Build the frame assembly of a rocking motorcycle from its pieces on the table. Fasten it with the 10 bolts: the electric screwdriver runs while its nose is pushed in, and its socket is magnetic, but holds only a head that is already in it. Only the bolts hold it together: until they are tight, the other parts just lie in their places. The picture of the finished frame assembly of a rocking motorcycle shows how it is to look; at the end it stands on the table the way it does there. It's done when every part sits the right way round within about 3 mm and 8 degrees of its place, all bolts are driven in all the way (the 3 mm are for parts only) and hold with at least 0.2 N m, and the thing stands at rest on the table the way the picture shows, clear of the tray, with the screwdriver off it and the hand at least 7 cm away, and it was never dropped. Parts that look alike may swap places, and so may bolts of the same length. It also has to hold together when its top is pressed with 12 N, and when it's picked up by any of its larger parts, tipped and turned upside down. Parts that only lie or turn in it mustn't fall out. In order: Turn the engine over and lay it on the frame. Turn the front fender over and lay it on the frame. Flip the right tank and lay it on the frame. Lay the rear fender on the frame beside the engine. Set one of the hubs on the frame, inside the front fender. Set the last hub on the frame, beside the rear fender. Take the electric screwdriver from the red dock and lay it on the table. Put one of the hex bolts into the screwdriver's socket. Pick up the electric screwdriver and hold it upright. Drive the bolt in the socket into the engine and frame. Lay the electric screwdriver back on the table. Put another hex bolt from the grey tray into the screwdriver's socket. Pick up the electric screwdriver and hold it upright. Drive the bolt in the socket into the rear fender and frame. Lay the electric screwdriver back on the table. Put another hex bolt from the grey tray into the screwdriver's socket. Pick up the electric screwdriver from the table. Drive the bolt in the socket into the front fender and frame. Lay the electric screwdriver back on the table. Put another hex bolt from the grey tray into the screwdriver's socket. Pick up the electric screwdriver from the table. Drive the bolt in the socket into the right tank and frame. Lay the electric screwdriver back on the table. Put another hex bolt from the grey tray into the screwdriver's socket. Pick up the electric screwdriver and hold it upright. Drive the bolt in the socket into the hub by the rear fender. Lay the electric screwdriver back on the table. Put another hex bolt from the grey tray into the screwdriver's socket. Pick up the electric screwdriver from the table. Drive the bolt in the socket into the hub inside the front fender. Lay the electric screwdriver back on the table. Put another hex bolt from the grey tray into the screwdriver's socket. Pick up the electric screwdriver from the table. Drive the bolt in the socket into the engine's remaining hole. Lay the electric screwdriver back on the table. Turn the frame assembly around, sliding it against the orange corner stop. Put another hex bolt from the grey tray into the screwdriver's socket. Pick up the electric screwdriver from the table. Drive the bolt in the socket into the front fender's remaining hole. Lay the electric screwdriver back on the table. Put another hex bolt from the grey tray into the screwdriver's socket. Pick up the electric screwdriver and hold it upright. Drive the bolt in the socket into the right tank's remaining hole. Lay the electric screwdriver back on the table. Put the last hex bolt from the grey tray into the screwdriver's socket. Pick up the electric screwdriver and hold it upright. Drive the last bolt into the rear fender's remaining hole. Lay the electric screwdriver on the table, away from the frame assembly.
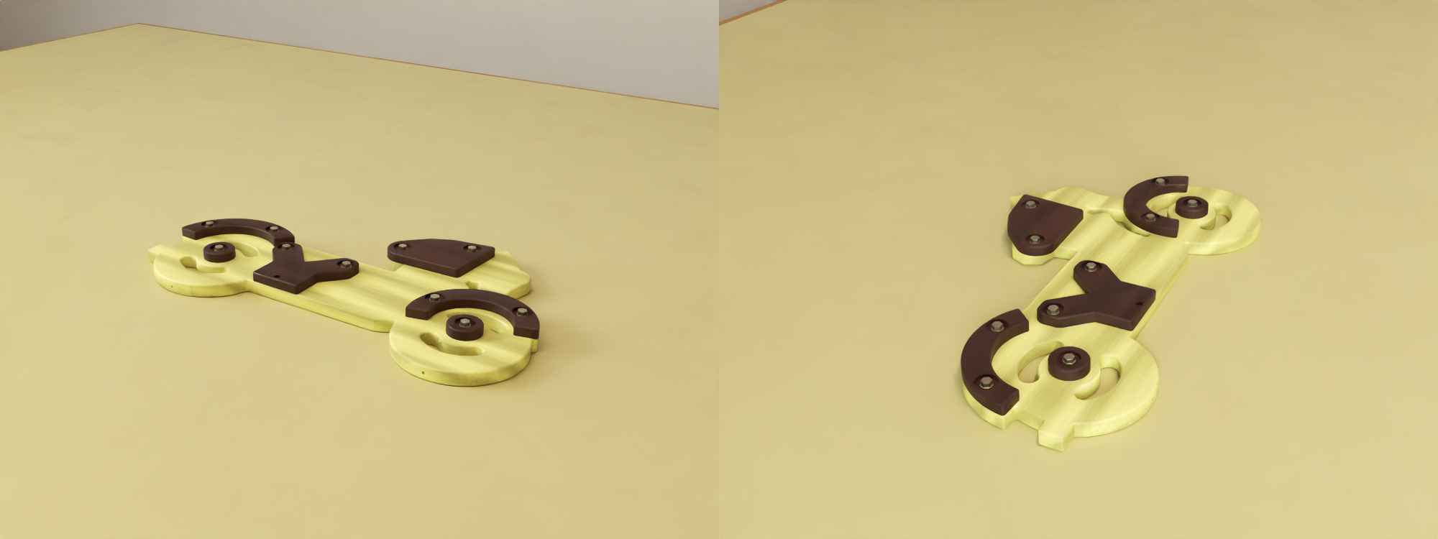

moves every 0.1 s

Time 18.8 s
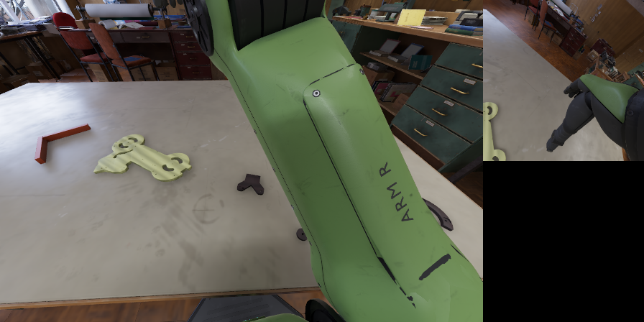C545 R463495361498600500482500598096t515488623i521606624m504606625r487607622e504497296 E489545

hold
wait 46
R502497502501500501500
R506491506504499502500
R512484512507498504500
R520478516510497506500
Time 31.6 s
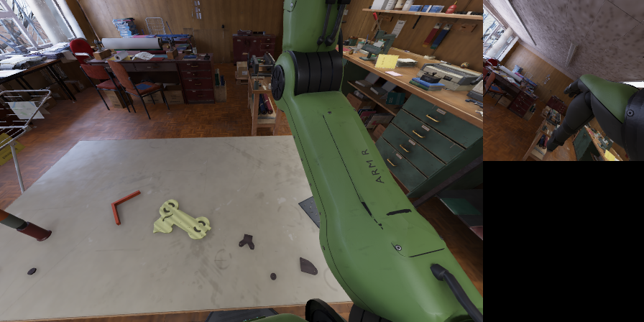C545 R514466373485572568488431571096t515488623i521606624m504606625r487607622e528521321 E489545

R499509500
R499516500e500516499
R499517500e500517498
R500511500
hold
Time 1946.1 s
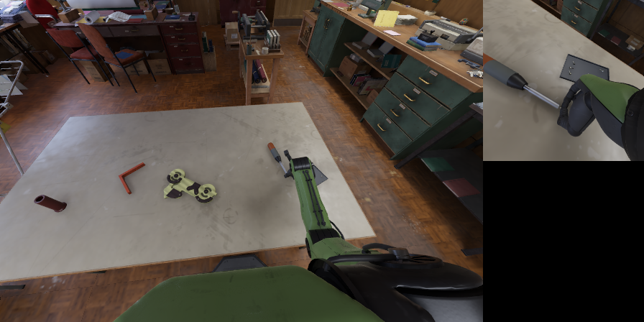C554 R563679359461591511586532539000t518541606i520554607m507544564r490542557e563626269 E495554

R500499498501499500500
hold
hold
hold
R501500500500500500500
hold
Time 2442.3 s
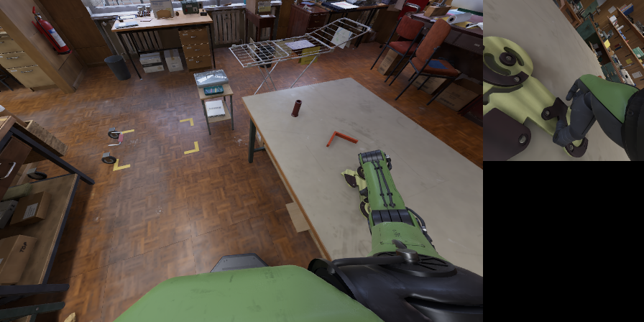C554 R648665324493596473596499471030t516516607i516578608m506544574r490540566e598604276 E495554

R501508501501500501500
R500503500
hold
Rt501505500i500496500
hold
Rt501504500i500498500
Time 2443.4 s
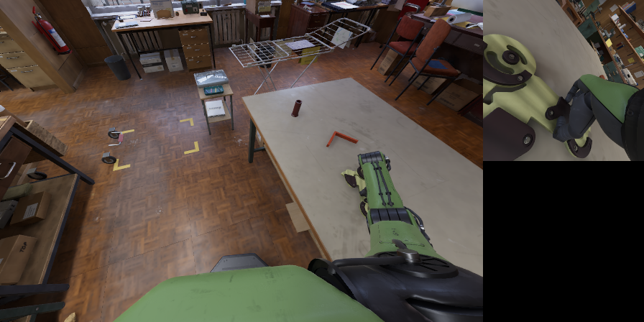C554 R648667324492596473596499471021t517522606i517571607m506544571r490540563e598604277 E495554

Rt500516495i502486495m500500497
Rm500500497r500500497
Ri503485494m500500497
Rm500500497r500501497
Rm500500497
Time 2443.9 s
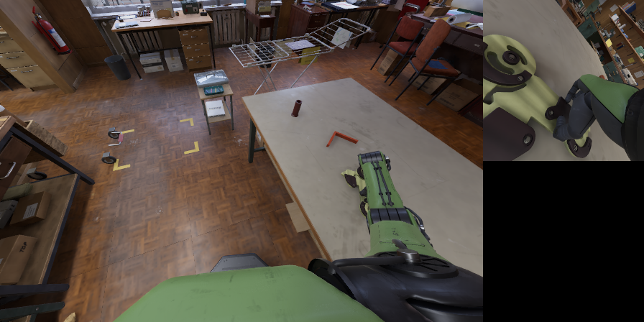C554 R648667324493596474596499471020t517522607i517571607m506544566r490541559e598604278 E495554

Rm500500497r500501498
Rm500501498r500501498
Rr500501499
R501500501500498500500m500501499r500501499
R501500503501496500500
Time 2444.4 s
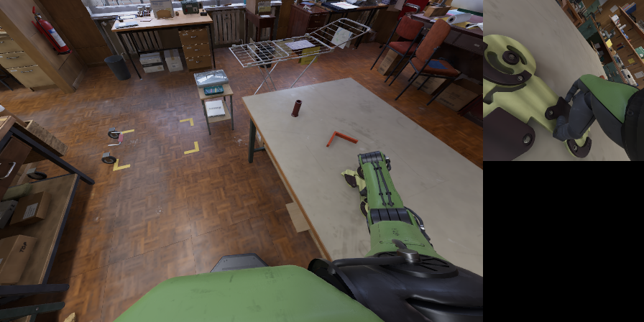C554 R648666324493596473596499472021t518523607i517571607m506545563r490543556e598604277 E495554

R502500504501494499500r500501500
R502500505501493499500
R502500506501492500500
R503500508501491500500
R504500509501490500500
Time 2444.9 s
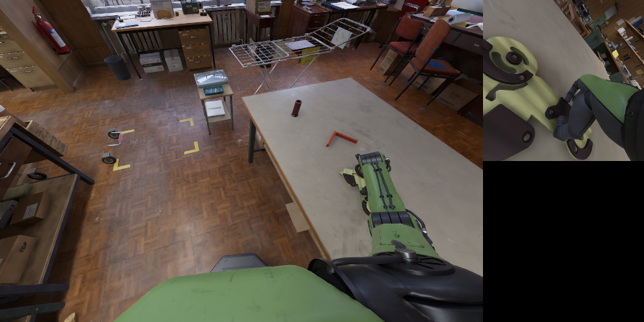C554 R649666327497597475599499486020t517523607i517571607m506545563r490543556e599605276 E495554

R504500509501489500500
R503500509501489500500
R503500510501489500500
R503500510501489500500
R503500510500489500500
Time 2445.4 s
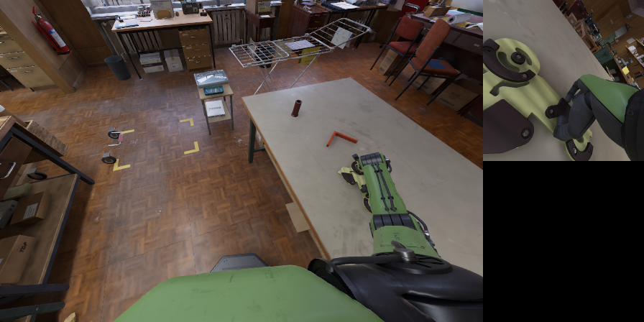C554 R651666332502597476600499505020t517523607i517571607m506545563r490543556e599605274 E495554

R503500509500490500500
R503500510500490500500
R502500510500489500500
R502500510499489500500
R502500509499489500500
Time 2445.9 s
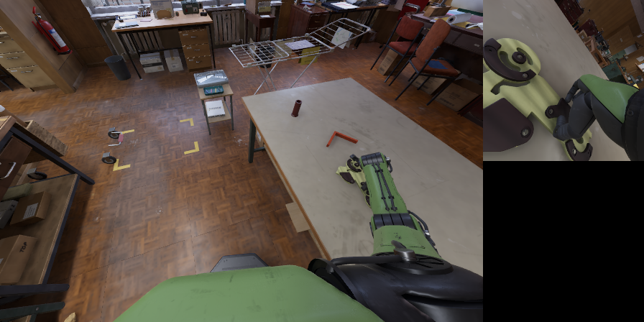C554 R652666337506597476597500523020t517523607i517571607m506545563r490543556e599605274 E495554

R502501510499489500500
R501501511499489500500
R501501511499489500500
R501501511499489499500
R501501511499489499500
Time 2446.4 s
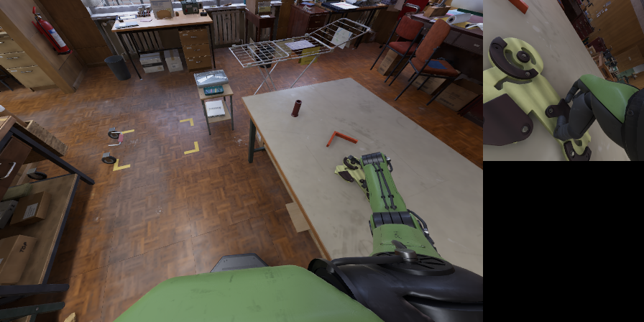C554 R653666342512596476591499541020t517523607i517570607m506545563r490543556e599604275 E495554

R500501510498489499500
R500501510498490499500
R500501510498490499500
R500501511498490499500
R500501511498490499500
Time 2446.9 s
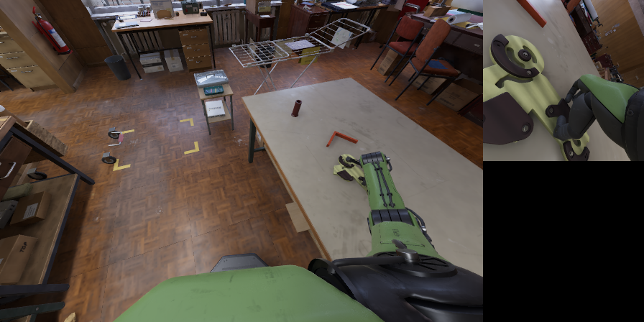C554 R654666347518595476582499557019t517523607i517570607m506545563r490543556e598604277 E495554

R500501510498490499500
R499501510498489499500
R499501510497489498500
R499501510497489498500
R499501510498490498500
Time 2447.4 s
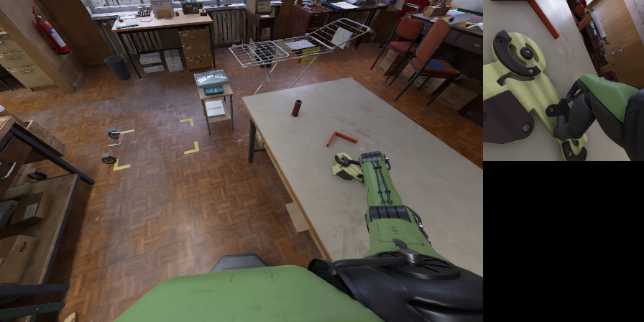C554 R654666351526594476570499572019t518523607i517570607m506545563r490543556e597604279 E495554

R499501510498490498500
R499501510497490498500
R499501510497490498500t499515494
R499501510497490497500
R499501508498491498500
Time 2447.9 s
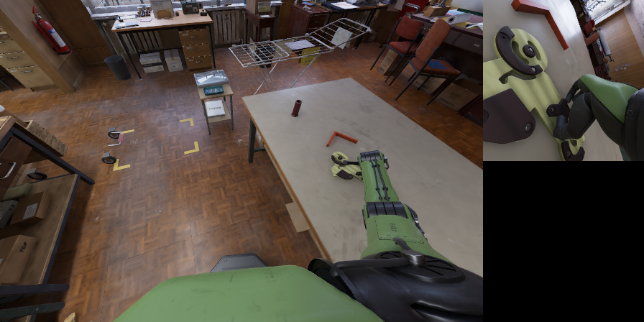C554 R654666356534591478556499583019t518523607i517570607m506545563r490543556e596603282 E495554

R498501507498493498500
R498501506498494498500
R498501506498494498500
R499501505499496499500
hold
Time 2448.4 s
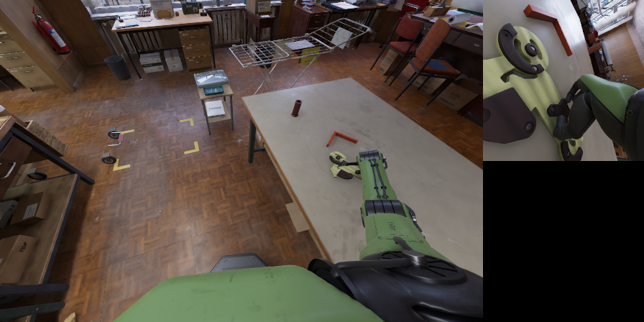C554 R654666359538590480549499587019t518523607i517570607m506545563r490543556e595603283 E495554

hold
hold
hold
Rt498515494
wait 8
R499501501499499500500i502487495
hold
hold
Rt498514493
hold
hold
